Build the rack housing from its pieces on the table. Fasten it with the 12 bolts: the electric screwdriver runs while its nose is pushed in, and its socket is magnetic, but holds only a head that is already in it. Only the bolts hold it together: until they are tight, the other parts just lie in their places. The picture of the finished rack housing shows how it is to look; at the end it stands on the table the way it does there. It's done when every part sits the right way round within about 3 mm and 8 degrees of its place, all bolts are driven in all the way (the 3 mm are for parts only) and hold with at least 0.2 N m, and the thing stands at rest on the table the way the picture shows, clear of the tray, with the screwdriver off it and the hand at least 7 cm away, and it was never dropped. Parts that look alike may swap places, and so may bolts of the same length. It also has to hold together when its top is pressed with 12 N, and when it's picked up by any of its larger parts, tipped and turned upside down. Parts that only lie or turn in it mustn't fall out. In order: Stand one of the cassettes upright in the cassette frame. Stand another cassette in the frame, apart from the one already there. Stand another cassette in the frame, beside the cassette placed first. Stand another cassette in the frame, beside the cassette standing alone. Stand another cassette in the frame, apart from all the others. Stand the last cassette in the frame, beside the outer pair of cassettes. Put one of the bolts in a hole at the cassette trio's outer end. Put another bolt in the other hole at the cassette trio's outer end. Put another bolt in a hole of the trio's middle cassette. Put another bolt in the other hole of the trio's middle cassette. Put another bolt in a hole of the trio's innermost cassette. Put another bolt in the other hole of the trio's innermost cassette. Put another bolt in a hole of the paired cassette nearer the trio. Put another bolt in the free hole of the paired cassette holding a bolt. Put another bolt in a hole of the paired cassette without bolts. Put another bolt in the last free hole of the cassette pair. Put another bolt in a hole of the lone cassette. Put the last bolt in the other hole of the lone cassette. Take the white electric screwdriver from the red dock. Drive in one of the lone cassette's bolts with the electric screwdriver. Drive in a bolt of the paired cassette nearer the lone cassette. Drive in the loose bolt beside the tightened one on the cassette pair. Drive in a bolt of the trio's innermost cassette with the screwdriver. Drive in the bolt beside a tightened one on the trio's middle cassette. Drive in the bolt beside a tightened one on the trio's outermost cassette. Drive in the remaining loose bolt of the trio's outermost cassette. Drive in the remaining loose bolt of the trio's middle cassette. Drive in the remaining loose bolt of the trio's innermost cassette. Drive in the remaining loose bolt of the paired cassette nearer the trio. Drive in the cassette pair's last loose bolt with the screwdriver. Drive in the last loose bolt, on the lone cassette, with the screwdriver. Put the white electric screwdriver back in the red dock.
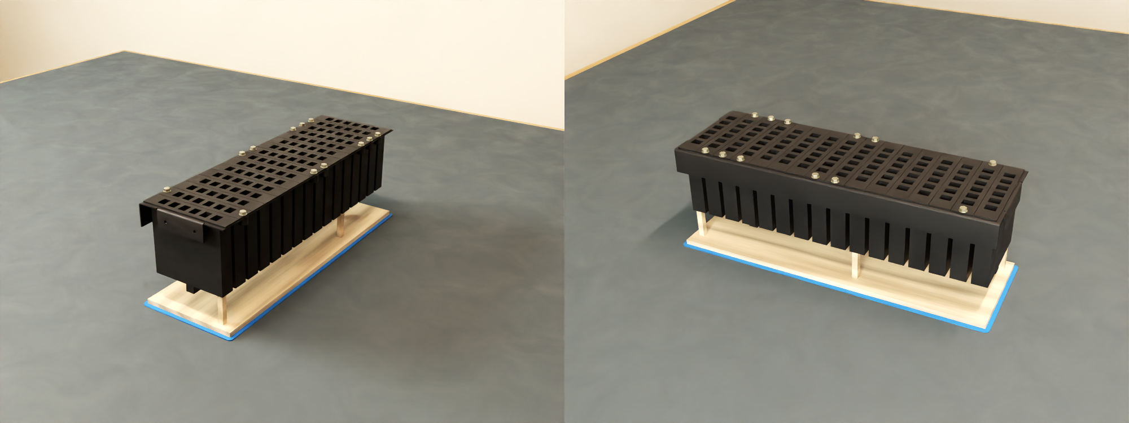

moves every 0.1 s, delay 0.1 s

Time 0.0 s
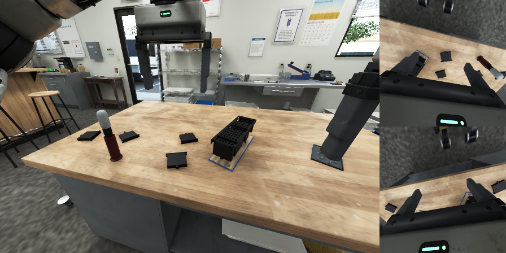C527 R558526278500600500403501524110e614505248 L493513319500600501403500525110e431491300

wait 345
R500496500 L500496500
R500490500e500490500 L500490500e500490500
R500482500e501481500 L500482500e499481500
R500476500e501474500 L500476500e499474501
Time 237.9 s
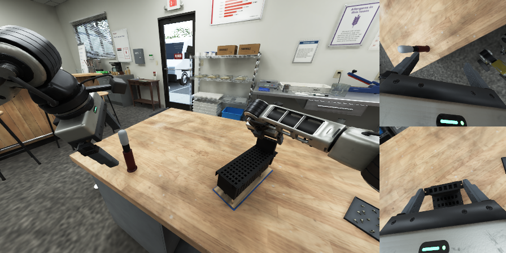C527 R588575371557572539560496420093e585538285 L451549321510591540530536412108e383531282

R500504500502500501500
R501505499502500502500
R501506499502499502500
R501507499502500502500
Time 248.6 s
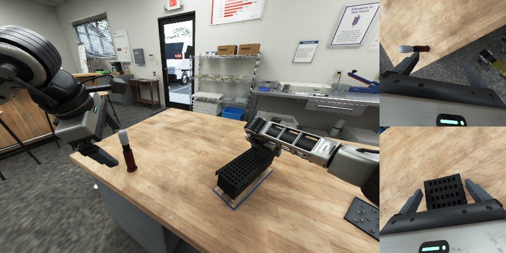C527 R588589371555573541560500420103e588545283 L451549321510591540530536412108e383531281

R498489497
R497487491
R496487484
R496488476
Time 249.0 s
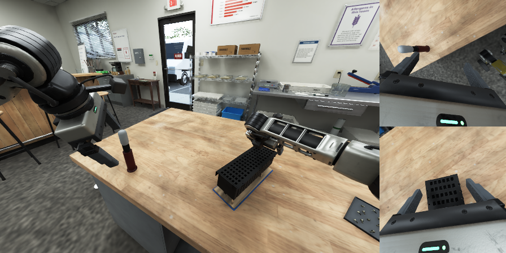C527 R587585368555573541560500420107e589543283 L451549321510591540530536412108e383531281

R495492469
R494496463500500501500
R493499458
R494500455
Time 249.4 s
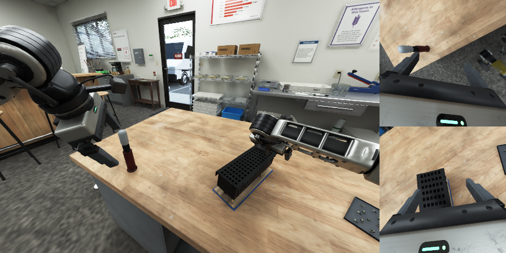C527 R585581354555573542560501420107e598542277 L451549321510591540530536412108e383531281

R495501456
R495501461e516497485
R496501466e512491488
R497500474 Le500501501
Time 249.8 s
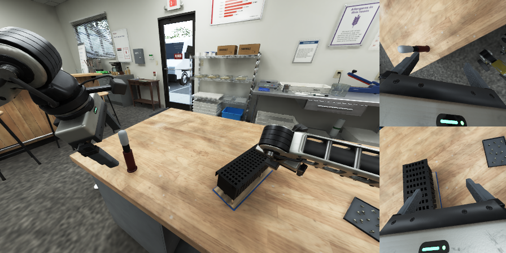C527 R582582337555573542560501420107e607543269 L451550321510591540530536412108e383531281

R498501483e505495495
R498501491
hold
hold
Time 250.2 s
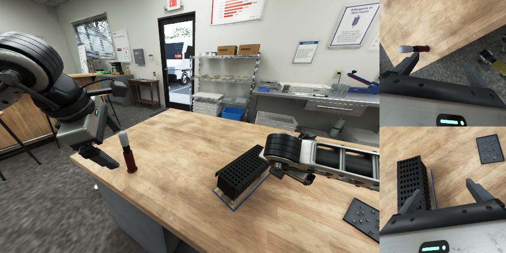C527 R582583330555573541560500420107e610541267 L451550321510591540530536412108e383532281

hold
hold
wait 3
R499500500 L499500500 B500500503
R496500502500499500500 L497500499500499500500 B500500510
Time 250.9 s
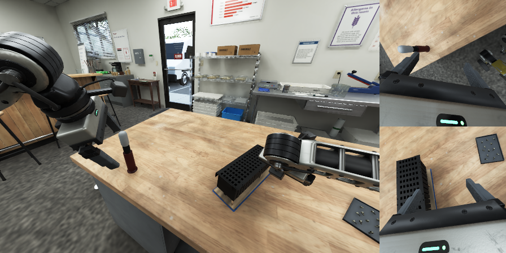C527 R582583330555573541560500420107e610541267 L451550321510591540530536412108e383532281

R492500506500498500500 L493500496500498500500 B500500519
R488500509500497499500 L489500494500497500500 B500500527
R486500510500496499500 L487500494500497500500 B500500534
R485500510500496500500 L487500494500496500500 B500500542
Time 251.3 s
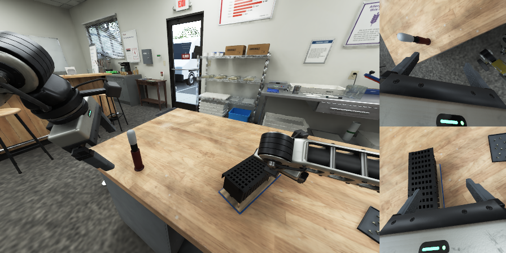C527 R578583333554573543563500422107e608541268 L448550319509591541533536413108e382532280

R485500509500496501500 L488500493500496500500 B500500549
R486500509500497500500 L488500493500497500500 B500500555
R487500508500497500500 L489500494500497500500 B500500561
R487500507500497500500 L490500495500497500500 B500500567
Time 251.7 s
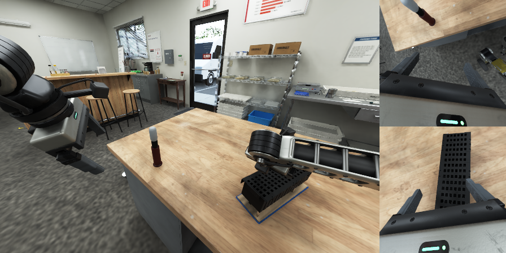C527 R572583337552573545566500425107e605541270 L442550317507591541538536415108e379533275

R488499507501497500500 L491500495500497500500 B500500572
R489500506501497500500 L491500495500497500500 B500500576
R491500505500498500500 L492500495 B500500579
R493500504500498500500 L494500496500498500500 B500500582
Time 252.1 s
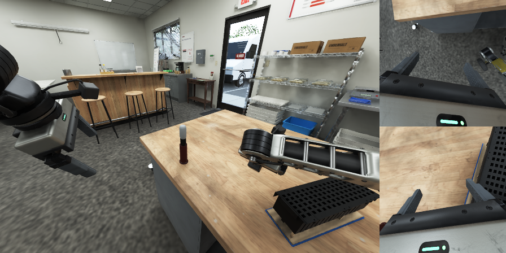C527 R567583340549573548569500428107e602541272 L439550315505591542541536416108e378534272

R494499503 L495500497 B500500584
R495500502500499500500 L496500497 B500500585
R496500502500499500500 B500500585
L499500499500499500500 B500500584
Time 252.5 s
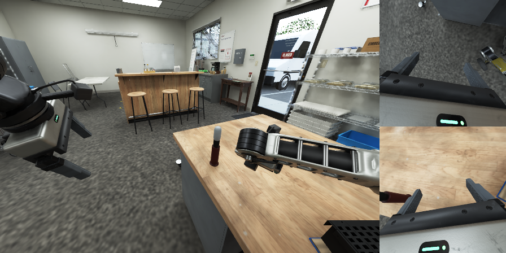C527 R565583341549573548571500429107e600541274 L437550313504591542543536417108e377534269

R500500500 L500500500 B500500583
R502500499 L501500501 B500500581
R503500498 L502500501499501500500 B500500578
R504500498500501500500 L503500502 B500500575
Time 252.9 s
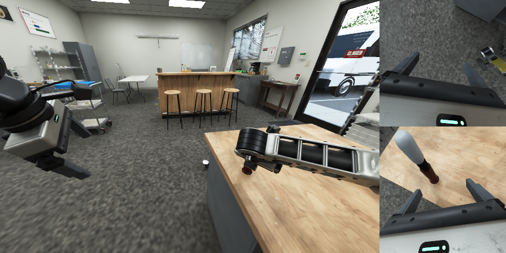C527 R565583341548573549571500429107e600541274 L437550313504591542543536417108e377534268

R506500497500502500500 L505500503500502500500 B500500571
R507500496500502500500 L506500504 B500500566
R509500495500502500500 L507500504500502501500 B500500560
R511500494500502500500 L508500505500502501500 B500500553
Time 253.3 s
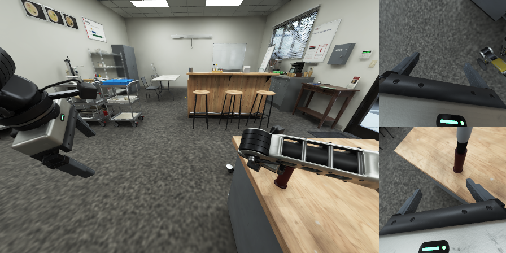C527 R567583340550573548569500428107e601541274 L439550315505591541541536416108e377534270

R512500493500503500500 L510500506500503500500 B500500547
R512500492500503500500 L511500506500503500500 B500500540
R513500492500503500500 L510500506500503500500 B500500533
R514500491500503500500 L511500506500503500500 B500500525
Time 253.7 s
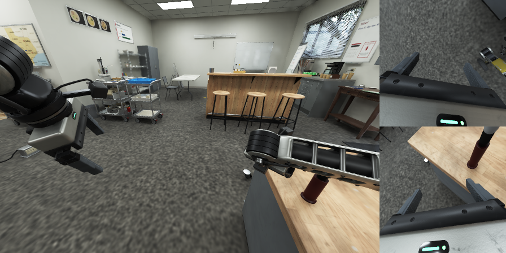C527 R572583336552573545566500425107e604542272 L443550317506591541537536415108e379533274

R514500491500504500500 L512500506500504500500 B500500517
R515500490500504500500 L513500506500504500500 B500500508
R515501490500504500500 L513500507500504500500 B496500502
R513500491500503500500 L512500506500503500500 B485500500
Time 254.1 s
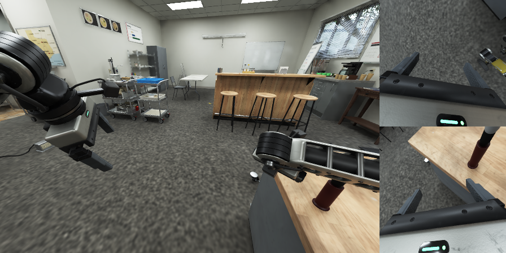C527 R578583332554573543562500422107e607542270 L448550320509591540533536413108e381533278

R509499493500502500500 L508500502 B470500500
L503499499501501500500 B457500500
B447500500
R500500499 B441500501
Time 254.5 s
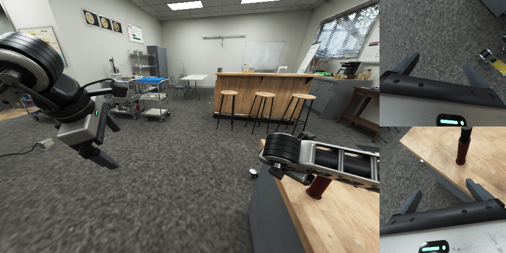C527 R581583330555573541560500420107e610542270 L451550321510591540530536412108e383532284

B439500501
B442500501
B449500500
L501500501 B459500500
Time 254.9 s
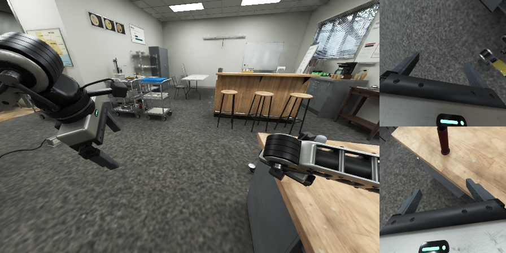C527 R582583330555572541560500420107e611542270 L451550321510591541530536412108e384533285

B472500500
B487500500
R501501501 L501501502 B498500497
R505501499500501500500 L504501504499501500500 B502500489
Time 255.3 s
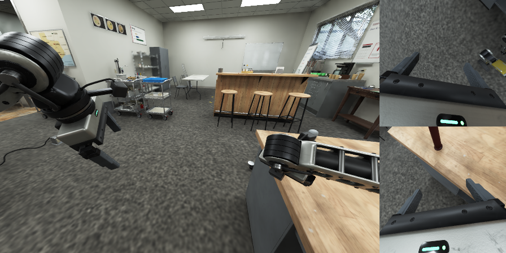C527 R582583330555572542560500420107e610542267 L451550321510591541530536412108e383533282

R510500494500503500500e506496494 L508500504499502500500 B501500479
R514500489500504500500 L513500505500504500500e507497510 B500500469
R515500487500504500500 L515500506500504500500 B500500461
R516500487500504500500 L515499506500504500500 B499500452
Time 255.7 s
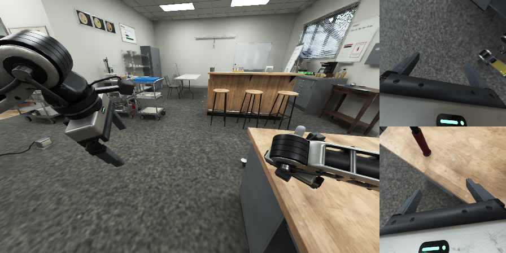C527 R586582327557572539557500418107e611540266 L455550323511591540527536411108e384532283

R515500487500504500500 L515500505500504500500 B499500445
R514500488500504500500 L515500504501504500500 B499500438
R513500489500504500500 L513500504500504500500 B500500432
R512500490500503500500 L512500504500503500500 B500500426
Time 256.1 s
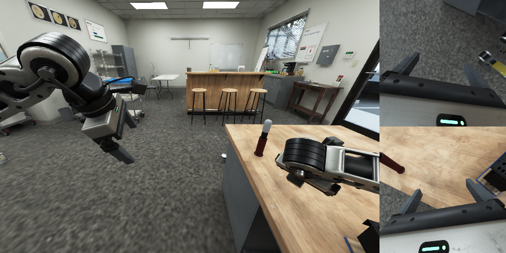C527 R592582322559572536552500415107e615540262 L461550325514591539522536409108e387530287

R510500490500503500500 L510500504500502500500 B500500422
R508500492 L509500503500502500500 B500500419
R506500494500502500500 L506500502500502500500 B500500418
R504500496 L505500501 B500500417
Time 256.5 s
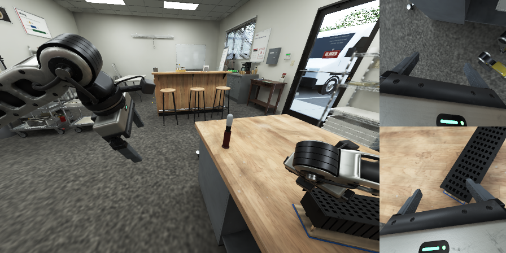C527 R596582318560572534549500413107e617540259 L465550326515591538518535408108e390530290

R502500497 B500500417
R501500499 B500500419
R499500501 L499500500 B500500422
R497500503 L496500499 B500500425
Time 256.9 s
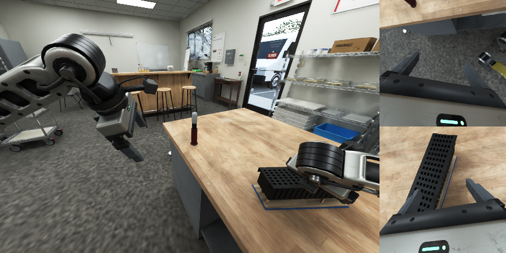C527 R597582317560572534548500412107e618540257 L466550327515591538518536408108e391530292

R495500505499499500500 L494500498501499499500 B500500430
R493500506499498500500 L493500498500498499500 B500500436
R491500508500498500500 L491500497500498500500 B500500443
R490500510500497500500 L489500497500497500500 B500500450
